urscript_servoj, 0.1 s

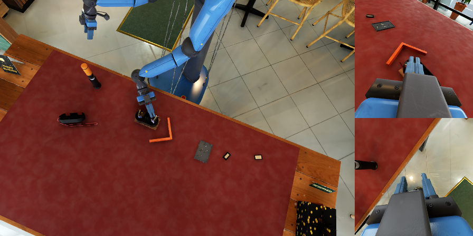R joints 13 1 108 0 -86 -1, 507 -311 177, 36 -8 -93, -21 -98 0, 40. L joints -20 9 61 -66 -85 110, 497 282 96, 25 87 -42, 96 -27 1, 4. Torso joints 778. Base. Camera 671 599 1154, -24 -20 -95, -78 63 7
servoj([0.2229, 0.0112, 1.8795, 0.0056, -1.5054, -0.0123]) # right
rq_move(145) # right
servoj([-0.3438, 0.1655, 1.0645, -1.1447, -1.4838, 1.9156]) # left
rq_move(244) # left
set_torso([0.778])
set_base([0.000, 0.000, 0.0000])

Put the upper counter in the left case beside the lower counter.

servoj([-0.3433, 0.1689, 1.0539, -1.1431, -1.4798, 1.9210]) # left
rq_move(255) # left
set_base([0.000, 0.000, -0.0001])
